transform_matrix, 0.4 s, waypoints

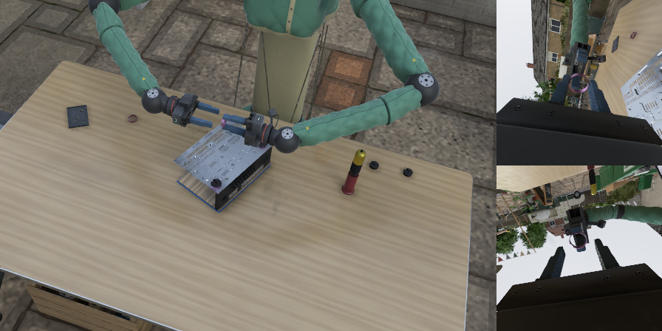R 800 -49 300, 0 100 0, -100 0 0, 56. L 801 1 299, -1 -100 0, 0 0 -100, 36. Base. Camera 1972 363 1554, -62 -15 -77, -31 95 7
right matrix: -0.004 -1.000 0.005 0.800 0.002 0.005 1.000 -0.049 -1.000 0.004 0.002 0.300; gripper: 0.056
left matrix: -1.000 -0.001 -0.010 0.801 0.010 -0.001 -1.000 0.001 0.001 -1.000 0.001 0.299; gripper: 0.036
base: 0.000 0.000 0.000

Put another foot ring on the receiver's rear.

right matrix: -0.007 -1.000 -0.002 0.803 -0.004 -0.002 1.000 -0.016 -1.000 0.007 -0.004 0.299; gripper: 0.049
left matrix: -1.000 0.001 -0.010 0.802 0.010 -0.001 -1.000 0.003 -0.001 -1.000 0.001 0.298; gripper: 0.032
